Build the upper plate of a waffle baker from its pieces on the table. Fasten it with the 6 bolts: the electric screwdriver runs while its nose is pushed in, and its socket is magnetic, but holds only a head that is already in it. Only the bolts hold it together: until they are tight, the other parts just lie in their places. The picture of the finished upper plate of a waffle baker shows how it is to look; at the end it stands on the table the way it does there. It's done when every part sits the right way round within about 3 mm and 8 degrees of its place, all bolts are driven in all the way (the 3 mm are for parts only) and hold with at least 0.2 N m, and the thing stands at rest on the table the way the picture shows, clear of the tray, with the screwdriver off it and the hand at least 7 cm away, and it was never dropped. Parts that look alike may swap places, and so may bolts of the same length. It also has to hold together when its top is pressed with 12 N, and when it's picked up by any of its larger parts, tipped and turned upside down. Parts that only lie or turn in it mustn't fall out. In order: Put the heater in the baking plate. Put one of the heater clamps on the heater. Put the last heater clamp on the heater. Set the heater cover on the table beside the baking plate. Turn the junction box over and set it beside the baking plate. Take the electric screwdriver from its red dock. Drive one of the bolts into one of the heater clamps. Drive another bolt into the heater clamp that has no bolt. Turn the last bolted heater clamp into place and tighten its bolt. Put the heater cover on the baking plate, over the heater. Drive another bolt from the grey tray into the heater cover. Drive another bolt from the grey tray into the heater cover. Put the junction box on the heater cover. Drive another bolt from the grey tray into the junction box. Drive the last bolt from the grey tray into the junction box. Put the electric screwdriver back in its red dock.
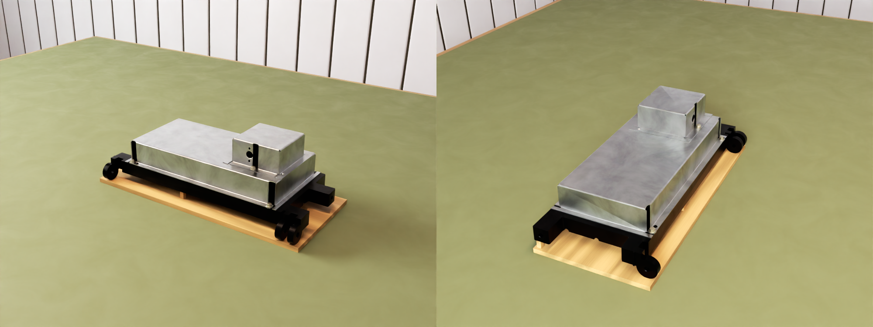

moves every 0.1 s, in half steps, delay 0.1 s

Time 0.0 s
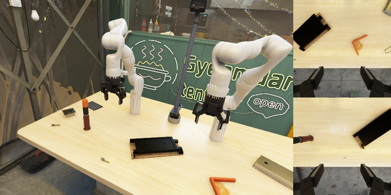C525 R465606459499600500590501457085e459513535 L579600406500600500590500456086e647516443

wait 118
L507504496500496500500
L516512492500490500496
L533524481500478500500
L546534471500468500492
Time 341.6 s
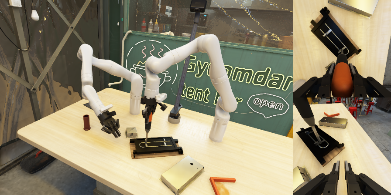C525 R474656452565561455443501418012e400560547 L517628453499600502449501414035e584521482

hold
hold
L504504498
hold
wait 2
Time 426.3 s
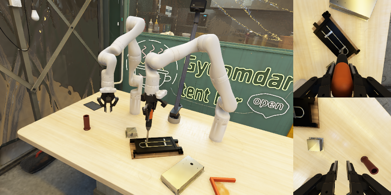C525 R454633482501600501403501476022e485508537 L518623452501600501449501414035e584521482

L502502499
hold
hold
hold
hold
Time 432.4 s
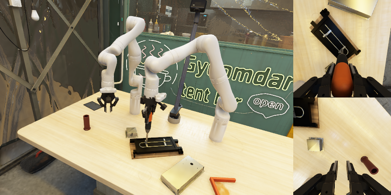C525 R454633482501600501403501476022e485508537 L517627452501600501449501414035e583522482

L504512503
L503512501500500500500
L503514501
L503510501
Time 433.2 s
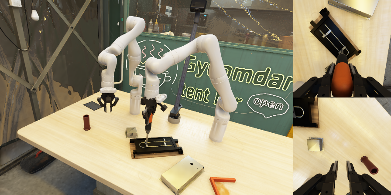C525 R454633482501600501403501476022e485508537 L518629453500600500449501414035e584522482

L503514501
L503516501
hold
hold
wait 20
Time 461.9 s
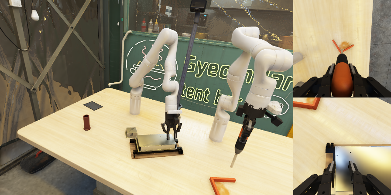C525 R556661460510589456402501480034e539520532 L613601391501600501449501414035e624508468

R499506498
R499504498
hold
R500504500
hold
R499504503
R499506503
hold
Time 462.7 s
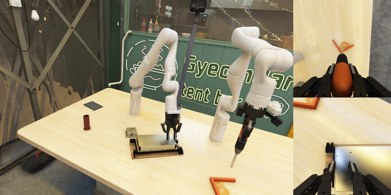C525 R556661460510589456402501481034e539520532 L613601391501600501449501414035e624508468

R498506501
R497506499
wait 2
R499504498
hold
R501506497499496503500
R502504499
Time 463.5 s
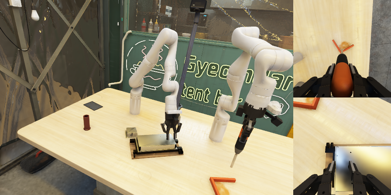C525 R556661460510589456402501481034e539520532 L613601391501600501449501414035e624508468

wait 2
R500504500500500500500
hold
R498504501500502500500
R497504499500504500500
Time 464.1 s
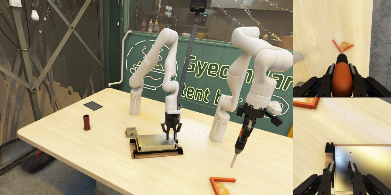C525 R556661460509589456402501481034e539521532 L613601391501600501449501414035e624508468

hold
R497506499
hold
R498506501500500500500
R500504500
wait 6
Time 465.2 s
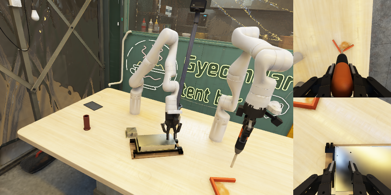C525 R556661460509589456402501481034e540521532 L613601391501600501449501414035e624508468

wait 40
R500506500502498499514
R500506500502498499504
hold
hold
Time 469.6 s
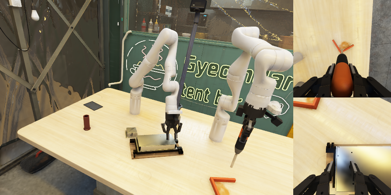C525 R557662460510589456402501480048e539521531 L613601391501600501449501414035e624508468

hold
hold
R500504500502500499500
R500504500507500501500
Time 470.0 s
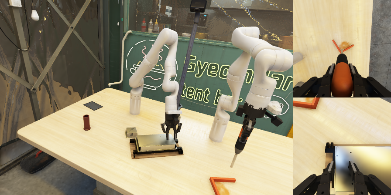C525 R556662460510589456402501481038e539521531 L613601391501600501449501414035e624508468

R502504499515500503500
R502504499522500504500
R501504497527500504500e473504458
R501504497531500504500
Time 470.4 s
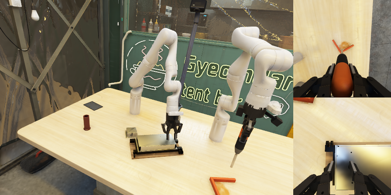C525 R556661460507594467402501481039e538521529 L613601391501600500449501414035e624508468

R501504497531500504500e467512438
R501504497531500504500e470518434
R500502496530500505500
R499500494527500504500
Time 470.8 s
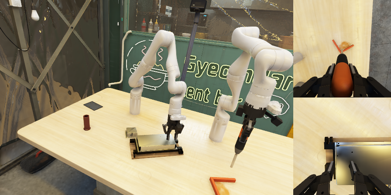C525 R556661459503599489402501482039e532523518 L613601391501600500449501414035e624508468

R500494496519500501500
R501484497511500499500
R500468500504498500500
R495454503
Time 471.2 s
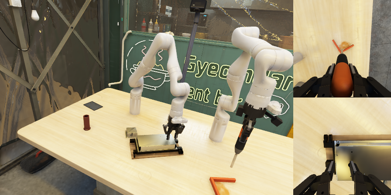C525 R556659459501600501402502482039e531526511 L613601391501600501449501414035e624508468

R486444512500496500500
R472440524500492500500
R454438538500486500500
R440440549500482500495
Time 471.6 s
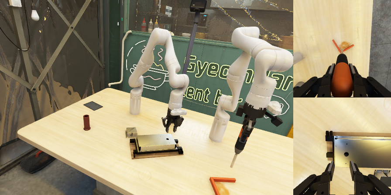C525 R552648462501600501403502477039e525521517 L613601391501600501449501414035e624508468

R430442557500478500500
R426444561500476500500
R423448563501476502500
R421454564503478501495
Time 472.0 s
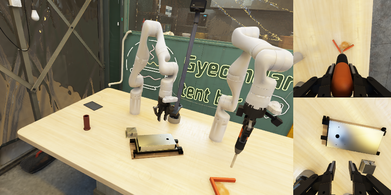C525 R537635475501600501408502462034e511511531 L613601391500600501449501414035e624508468

R419464565503476501500
R415472565500476500500
R415484565500474500500
R412494564501474502495
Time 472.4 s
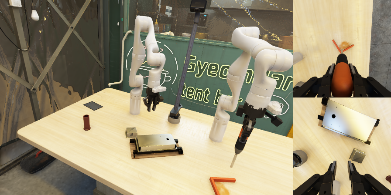C525 R520628488502600501416502446028e498505548 L613601391500600501449501414035e624508468

R410498565501474502500
R409496568501474502500
R410498570503474501500
R413500571503474501496
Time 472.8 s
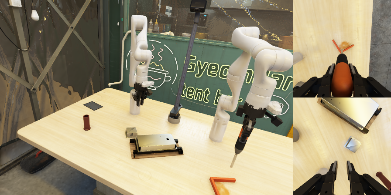C525 R503628501501600501426501432023e490504565 L613601391500600501449501414035e624508468

R416500571501474502500e469510579
R416500571501474502500
R414500568501474502500e465518575
R412498564501476502500
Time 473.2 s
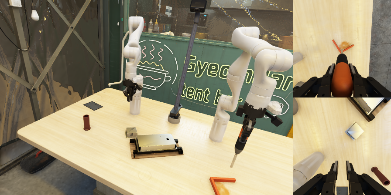C525 R483628518501600501443502418020e484506582 L613601391500600501449501414035e624508468

R414500563501476502495
R414502563501474502500e481522562
R414502568502474504500
R412502569502474504500
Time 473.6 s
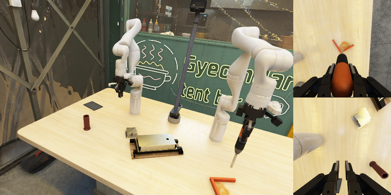C525 R464628532501600501460501409014e478511597 L613601391500600501449501414035e624508468

R412502569502474504495
R412502569502474504500
R413506571502476504500e466540561
R414516568504476503500
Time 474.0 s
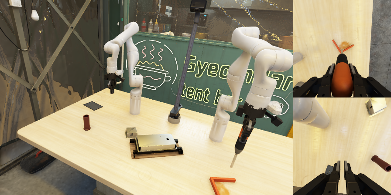C525 R446629547501600500478501402009e473518612 L613601391500600501449501414035e624508468

R418532563504478503500
R423550556502480504500
R429562553502480504500
R429570551502480504500
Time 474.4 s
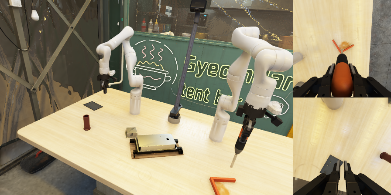C525 R430637560501600501494501400009e463529624 L613601391500600501449501414035e624508468

R433574549502482504500
R435576548502482504500
R438576546502482504500
R441576542502484504500
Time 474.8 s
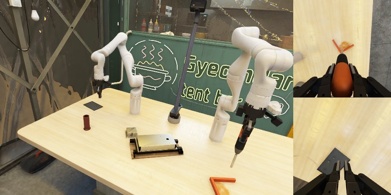C525 R418651569501600501507501400009e451543633 L613601391500600501449501414035e624508468

R450570538502488504500
R460560528502492504500
R473546517502494504500
R484532508
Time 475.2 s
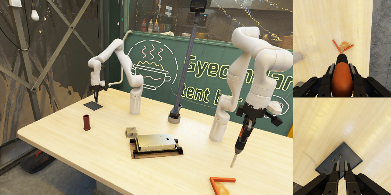C525 R408667577500600501518501402009e443557640 L613601391501600501449501414035e624508468

R493516504
hold
R499500498
hold
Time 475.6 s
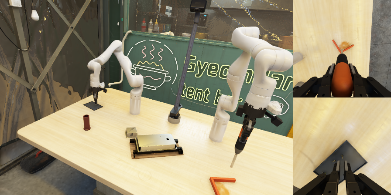C525 R407671578499600501518501402009e441560641 L613601391501600501449501414035e624508468

hold
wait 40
R500504500
R499506503
R500512500
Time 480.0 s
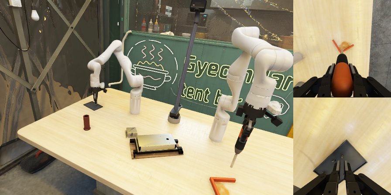C525 R406671578499600501518501402009e440560640 L613601391501600501449501414035e624508468

R498514501
R500518500
R500516500
R502514499
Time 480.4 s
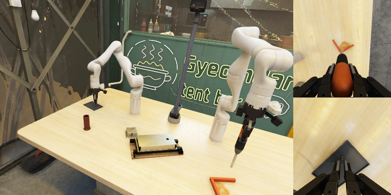C525 R406673578499600501518501402009e439562641 L613601391501600501449501414035e624508468

R502512499
R502510499
R499506498
R498504501
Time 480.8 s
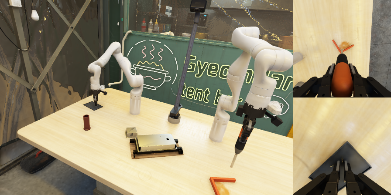C525 R407676578499600501518501402009e438564641 L613601391501600501449501414035e624508468

R498502501
hold
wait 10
R498502501500500500491
hold
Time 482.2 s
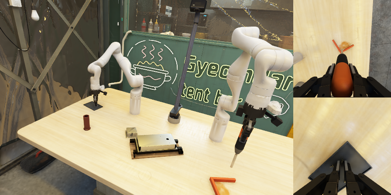C525 R407677578499600501518501402009e438564641 L613601391501600501449501414035e624508468

hold
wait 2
R500500500
R500498500
R500490500
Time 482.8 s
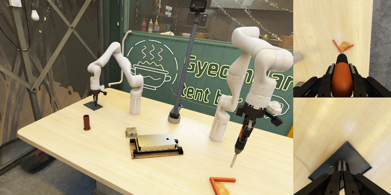C525 R406677578499600501518501402002e438565641 L613601391501600501449501414035e624508468

R499478498
R500472500
R500472500
R500474500
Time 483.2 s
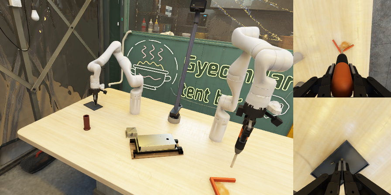C525 R406673578499600501518501402002e439562640 L613601391501600501449501414035e624508468

R500478500
R500486500
hold
hold
